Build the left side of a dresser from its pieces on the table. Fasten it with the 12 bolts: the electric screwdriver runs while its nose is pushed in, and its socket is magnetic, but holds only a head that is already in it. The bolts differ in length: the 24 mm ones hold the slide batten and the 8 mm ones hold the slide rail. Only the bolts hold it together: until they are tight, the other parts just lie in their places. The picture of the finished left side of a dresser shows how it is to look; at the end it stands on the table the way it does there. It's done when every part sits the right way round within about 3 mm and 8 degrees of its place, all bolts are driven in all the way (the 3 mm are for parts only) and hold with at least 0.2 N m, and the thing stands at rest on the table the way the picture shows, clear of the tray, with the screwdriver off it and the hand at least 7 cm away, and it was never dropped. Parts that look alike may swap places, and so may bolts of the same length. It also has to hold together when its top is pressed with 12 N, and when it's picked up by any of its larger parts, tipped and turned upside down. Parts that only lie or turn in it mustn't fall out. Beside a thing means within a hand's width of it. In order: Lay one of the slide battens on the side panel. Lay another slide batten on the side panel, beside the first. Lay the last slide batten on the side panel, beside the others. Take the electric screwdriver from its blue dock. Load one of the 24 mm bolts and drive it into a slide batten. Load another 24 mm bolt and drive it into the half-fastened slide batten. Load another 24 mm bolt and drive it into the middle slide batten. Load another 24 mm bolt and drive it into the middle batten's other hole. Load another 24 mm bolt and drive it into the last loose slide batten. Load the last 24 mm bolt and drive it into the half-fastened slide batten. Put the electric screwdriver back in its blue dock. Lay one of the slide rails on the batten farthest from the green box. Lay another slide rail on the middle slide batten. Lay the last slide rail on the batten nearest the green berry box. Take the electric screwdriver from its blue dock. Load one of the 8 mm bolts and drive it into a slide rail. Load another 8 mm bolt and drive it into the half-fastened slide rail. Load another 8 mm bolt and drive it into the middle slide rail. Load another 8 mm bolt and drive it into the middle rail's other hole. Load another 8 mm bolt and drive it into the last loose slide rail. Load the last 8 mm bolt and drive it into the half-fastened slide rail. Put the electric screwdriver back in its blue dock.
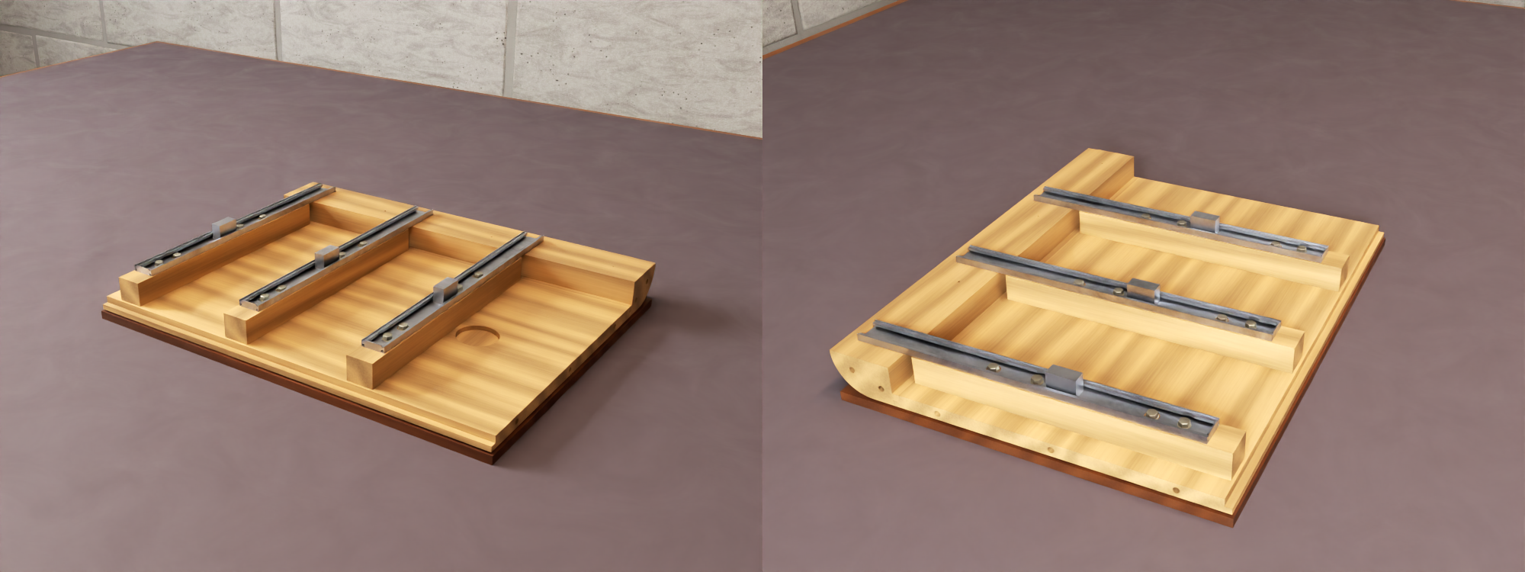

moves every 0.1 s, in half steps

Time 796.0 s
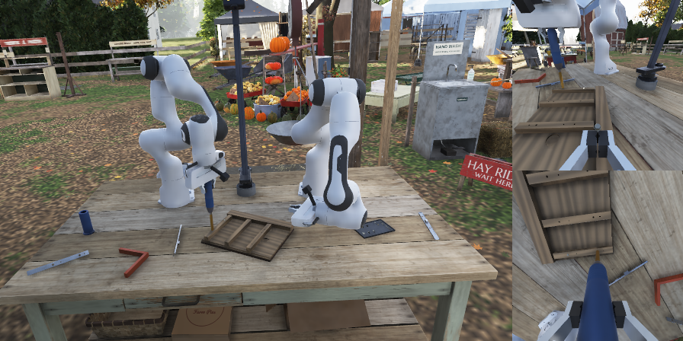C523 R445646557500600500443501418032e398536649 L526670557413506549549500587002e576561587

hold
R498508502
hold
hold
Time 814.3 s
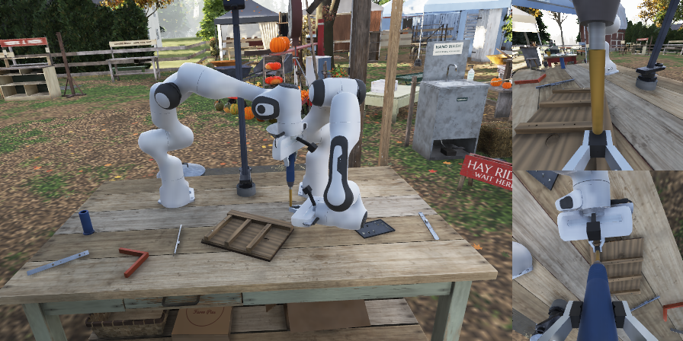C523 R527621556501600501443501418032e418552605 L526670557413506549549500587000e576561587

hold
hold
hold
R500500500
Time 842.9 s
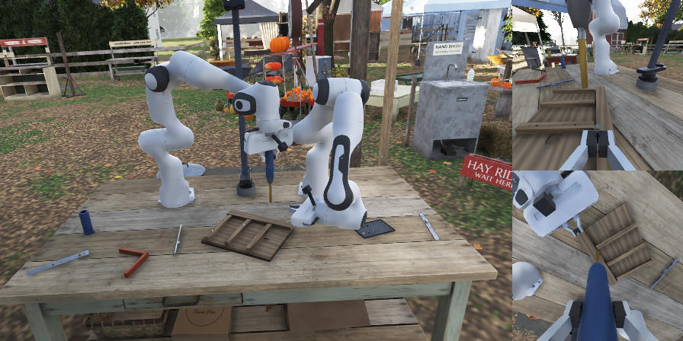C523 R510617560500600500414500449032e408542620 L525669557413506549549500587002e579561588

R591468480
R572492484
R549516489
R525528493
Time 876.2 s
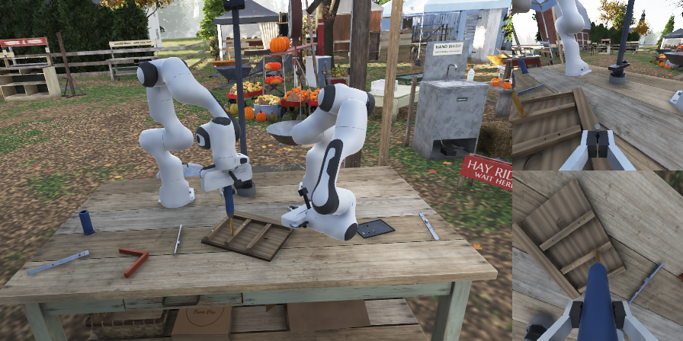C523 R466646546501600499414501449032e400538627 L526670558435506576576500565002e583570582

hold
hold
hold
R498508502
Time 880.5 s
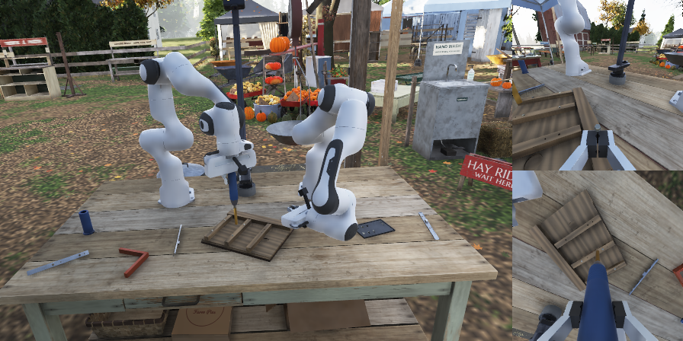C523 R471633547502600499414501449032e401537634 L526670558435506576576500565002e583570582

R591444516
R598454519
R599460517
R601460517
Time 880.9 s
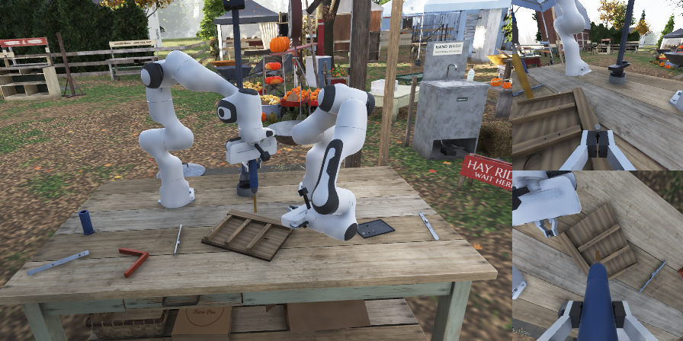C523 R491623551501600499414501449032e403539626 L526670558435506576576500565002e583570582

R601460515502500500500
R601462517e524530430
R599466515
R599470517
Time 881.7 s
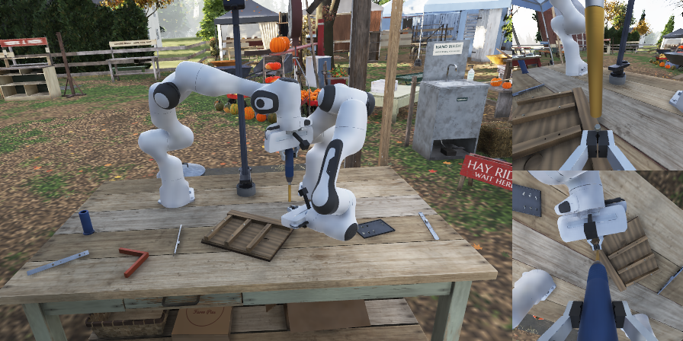C523 R526616556501600500414501449032e417551605 L526670558435506576576500565002e583570582

R502520502
R498510500 L500498500
R498504498
R500502500
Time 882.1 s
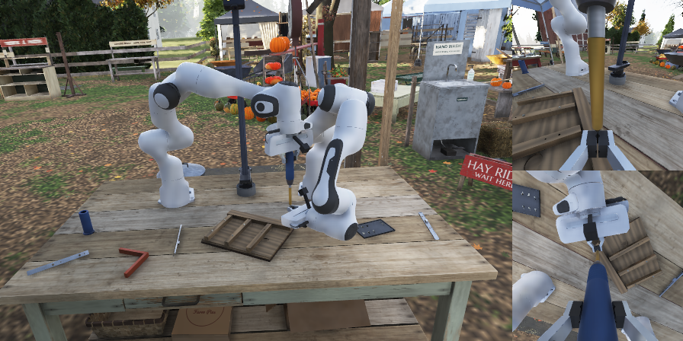C523 R526619556501600500414501449032e417552604 L526669558435506576576500565002e583569582

hold
R500502502
R500502500
hold
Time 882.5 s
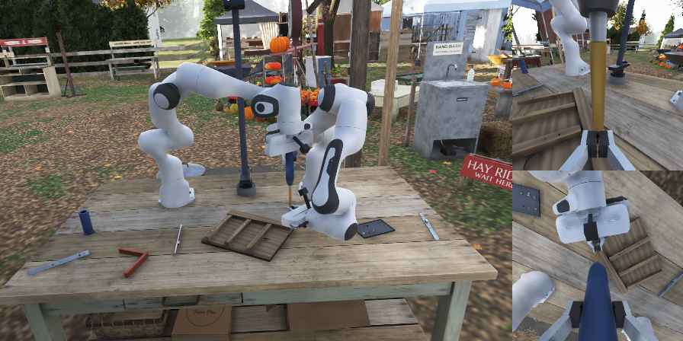C523 R526619557501600500414501449032e417552604 L526670558435506576576500565002e583569582

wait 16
R500502500
R498502500
R496502500
R496502500
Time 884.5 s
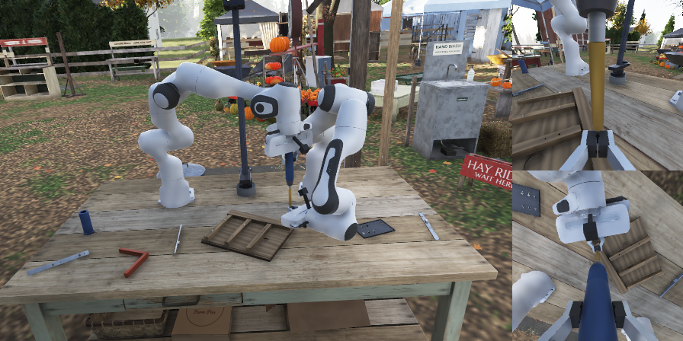C523 R526620556502600500414501449032e416552604 L526670558435506576576500565002e583569582

hold
hold
R502502498
hold
R502502498
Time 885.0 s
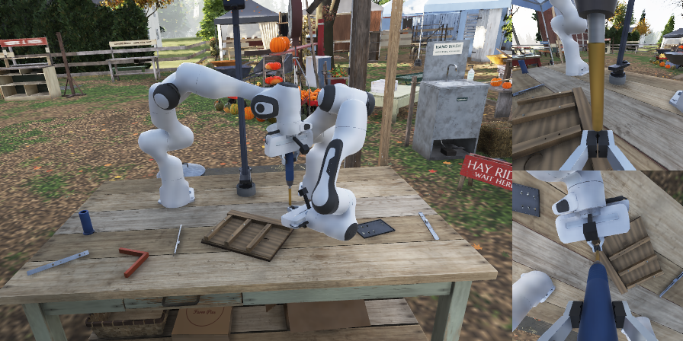C523 R526620556501600501414501449032e417552604 L526670558435506576576500565002e583569582

R500502500
hold
hold
R500502500
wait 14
R500504500
R500506500
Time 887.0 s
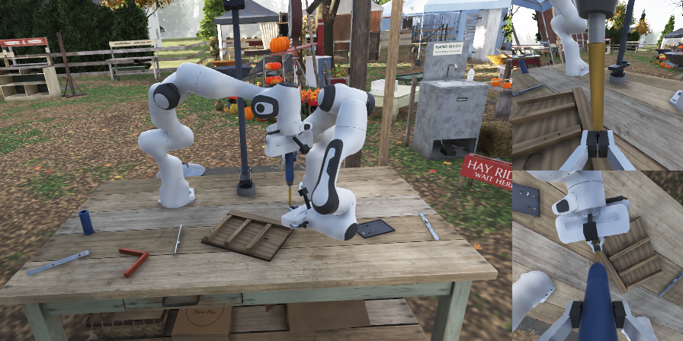C523 R526620556501600500414501449032e417552604 L526670558435506576576500565002e583569582

R500508500
R500508500 L500498500502500500500
R500508500
hold
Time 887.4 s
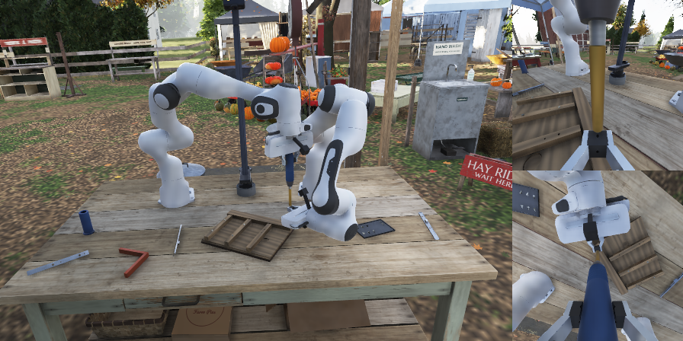C523 R526621556501600500414501449032e417552604 L526670558435506576576500565001e583570582

R500506500
hold
R500508500
hold
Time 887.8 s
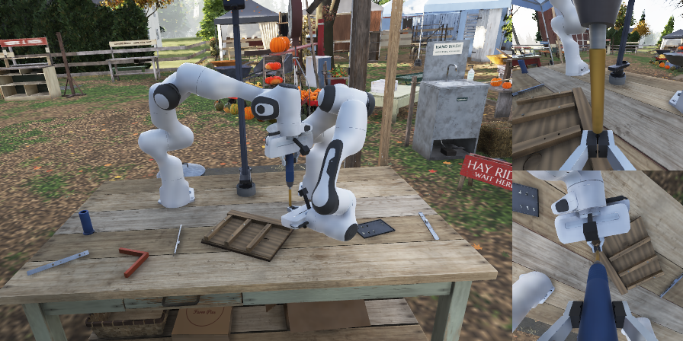C523 R526621556501600500414501449032e417552604 L526670558435506576576500565002e583570582

hold
R500500500
R500494498
R500494498
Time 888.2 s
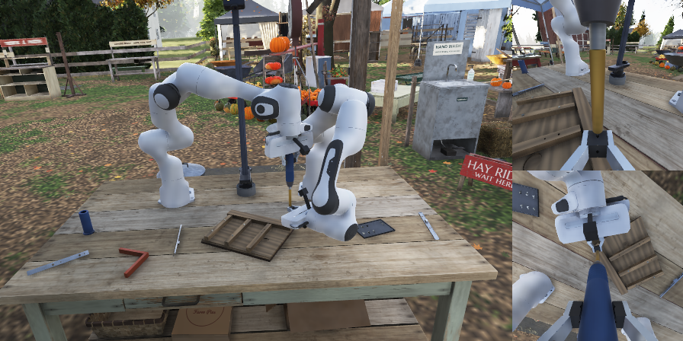C523 R526620556501600500414501449032e417552604 L526670558435505576576500565001e583570582

hold
hold
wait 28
L500500500500500500514
L500500500500500500512
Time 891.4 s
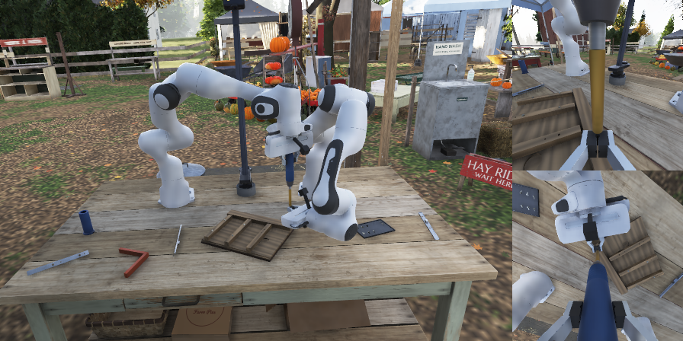C523 R526620556501600501414501449032e417552604 L526669558435505576576500565002e583570582

hold
hold
hold
hold
hold
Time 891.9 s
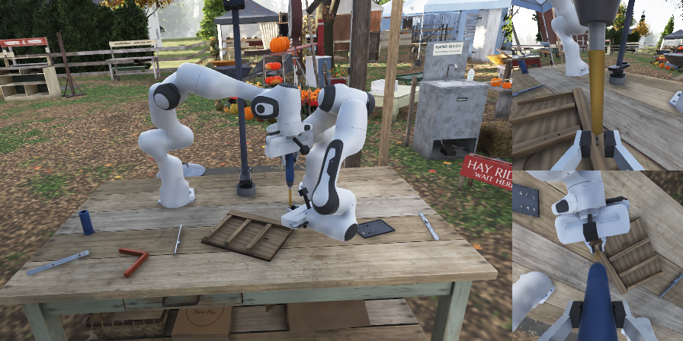C523 R526620556501600500414501449032e417552604 L526669558435505576576500565014e583570582

hold
R500496500 L505500494
R500494500 L516500482
R495492506 L537502474496500498500
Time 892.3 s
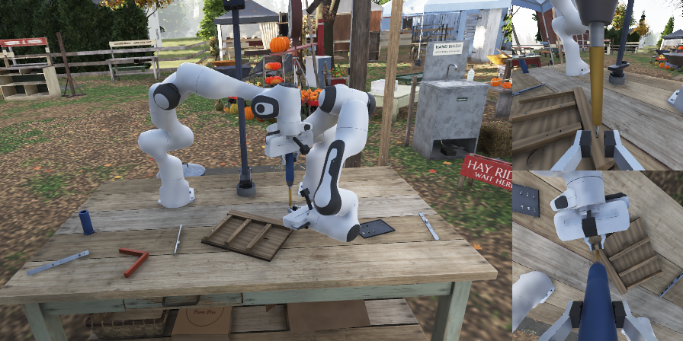C523 R526620556501600500414501449032e417552604 L528670555435506576576500565014e584570581

R484492516 L565504473487500494500
R464498518 L589508482477502487500
R437510507 L599512497470504482500
R419524491 L601518511462506478496
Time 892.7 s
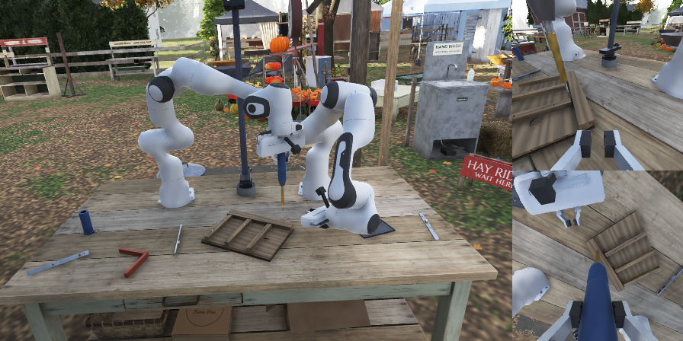C523 R516621559502600500414501449032e412547610 L547672553438525574577504563014e586566585

R411534482 L602520520457506475500
R418542481500500500500 L604518524453508473500
R432548482 L604518526451510468500
R455546489 L602520524449514466500
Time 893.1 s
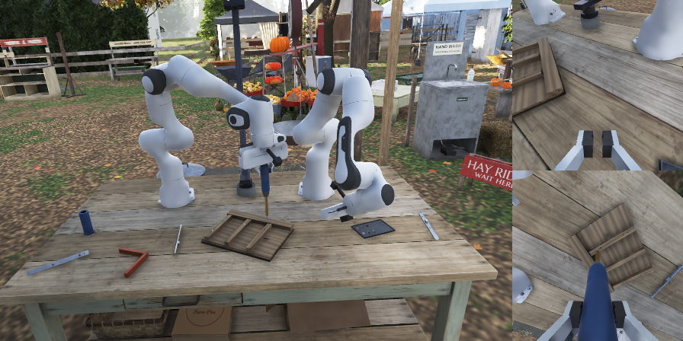C523 R501631555502600500414502449032e405542617 L569676558450560562582508557009e585553598

R478538496 L602520524450516464500
R494526499 L602518524450516464500
L604518524450516462500
L604518524452516462500
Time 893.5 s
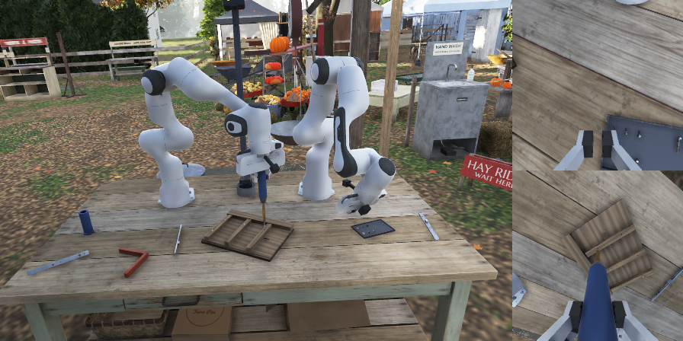C523 R499636554502600500414501449032e405542616 L591680562475588540589505545009e581544613

R500498500 L602518522456516463500
L602518522460516465500
L602520522464516466500
L596524521467514470500
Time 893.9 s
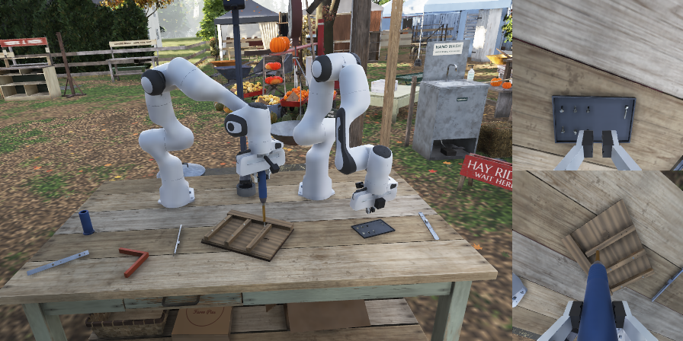C523 R499636555502600500414501449032e405542616 L613684566501599515594494534009e581541620

L582530521475510475500
L560532517482508482500
L533534510
L512528503496502498500e525518475
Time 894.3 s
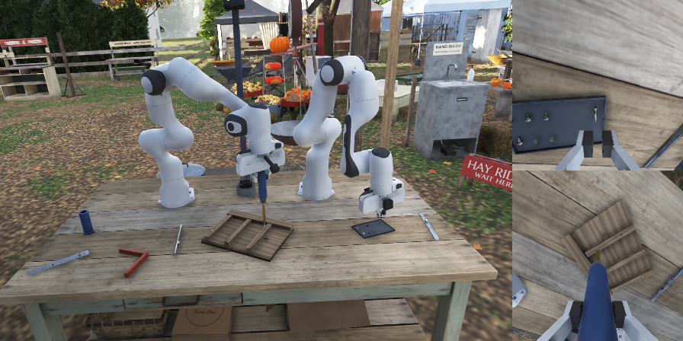C523 R499636554502600500414501449032e405542616 L624691569512599504594488531009e588544616

hold
L502504500
R500498500
hold
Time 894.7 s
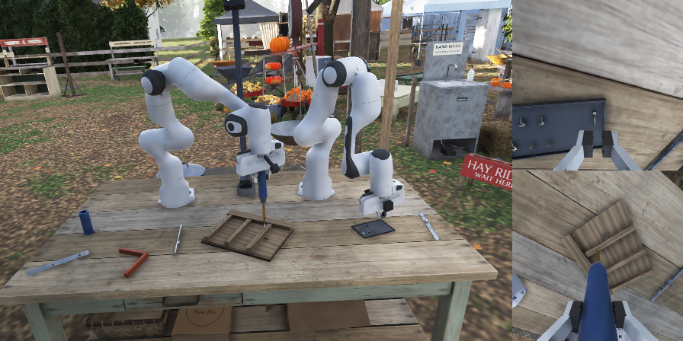C523 R499636555502600500414501449032e405542616 L624692569512599504594488531009e590545615

hold
hold
hold
hold
hold
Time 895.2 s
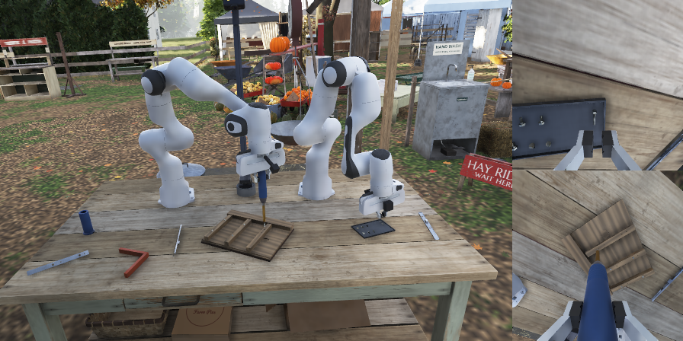C523 R499636555502600500414501449032e405542616 L624692569512599504594488531009e590545615

hold
hold
hold
hold
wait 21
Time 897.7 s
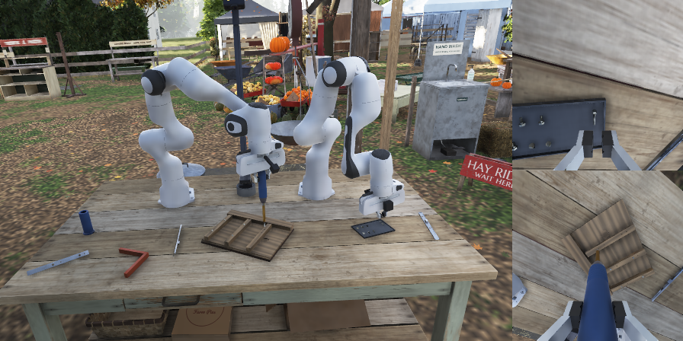C523 R499636555502600500414501449032e405542616 L624692569512599504594488531009e590545615

hold
hold
hold
hold
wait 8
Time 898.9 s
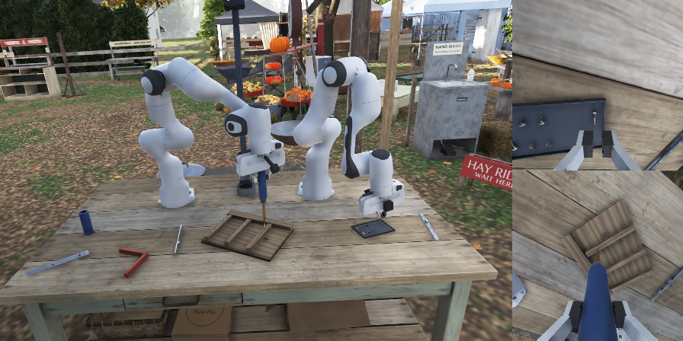C523 R499636555502600500414501449032e405542616 L624692569512599504594488531009e590545615

hold
hold
hold
hold
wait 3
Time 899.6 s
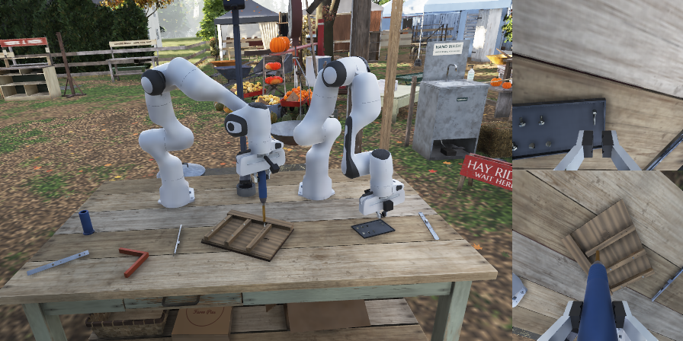C523 R499636555502600500414501449032e405542616 L624692569512599504594488531009e590545615

hold
hold
hold
hold
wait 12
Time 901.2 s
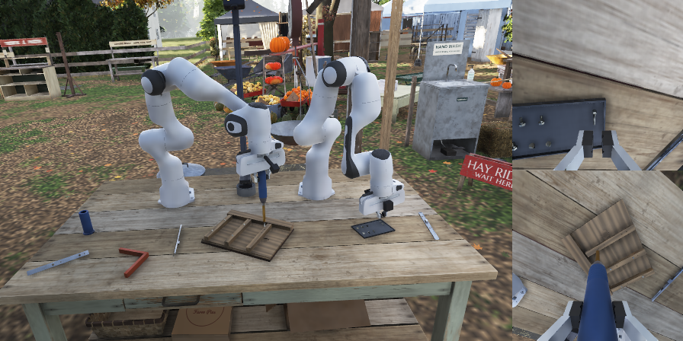C523 R499636555502600500414501449032e405542616 L624692569512599504594488531009e590545615

hold
hold
hold
hold
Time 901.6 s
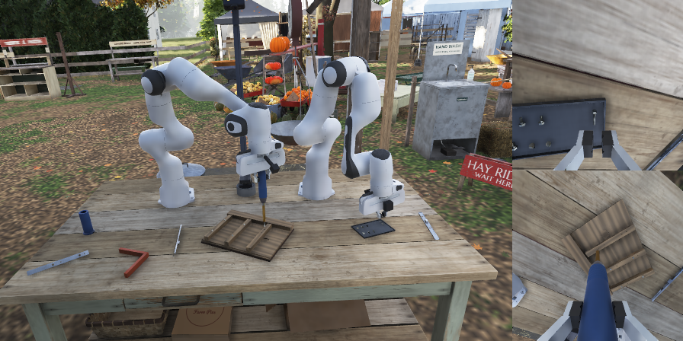C523 R499636555502600500414501449032e405542616 L624692569512599504594488531009e590545615

hold
hold
hold
hold
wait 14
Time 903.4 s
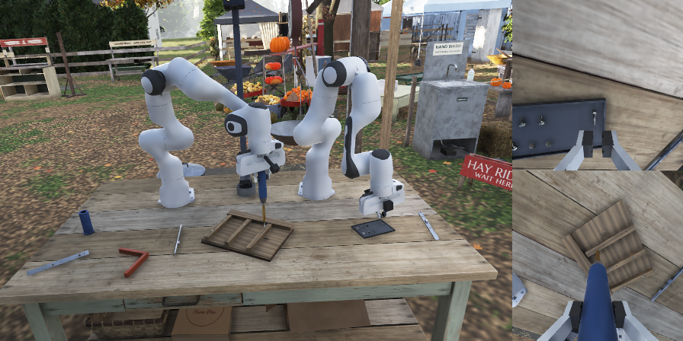C523 R499636555502600500414501449032e405542616 L624692569512599504594488531009e590545615

hold
hold
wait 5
R500500502 L500506500
R500506504 L498516500
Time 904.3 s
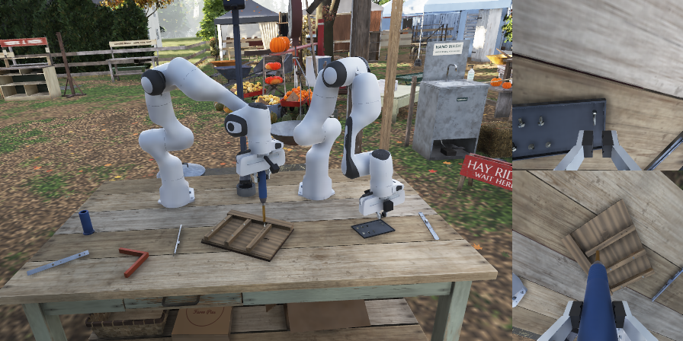C523 R499636555502600500414501449032e405542616 L624692569512599504594488531009e590545614

R500510504 L498524502
R500510502 L498526500
R500508500 L500522500
R500506500 L500516500
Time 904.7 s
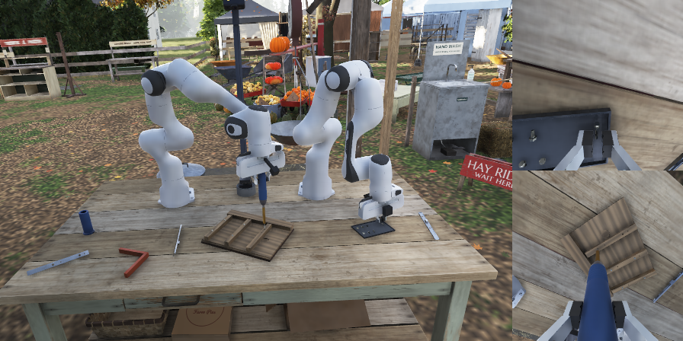C523 R499639555502600500414501449032e405542615 L624697569512599504594487531009e592549609

R500504500 L500508500
R500502500 L500506500
R500502500
R500502500
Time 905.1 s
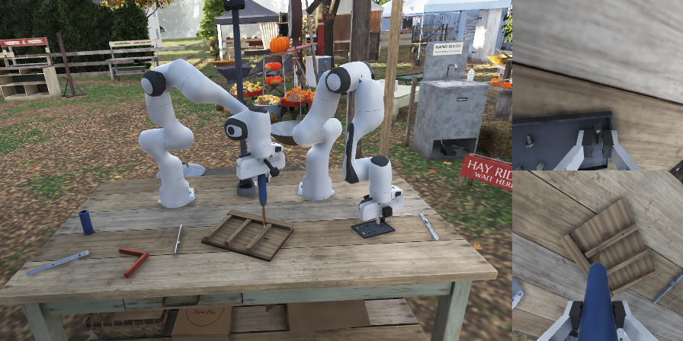C523 R499640555502600500414501449032e405543615 L624699569512599504594488531009e592550607

R500504500 L500500500500500500503
R500504502 L500500500500500500503
R500504502 L500502500500500500503
R500502500 L500500500500500500496
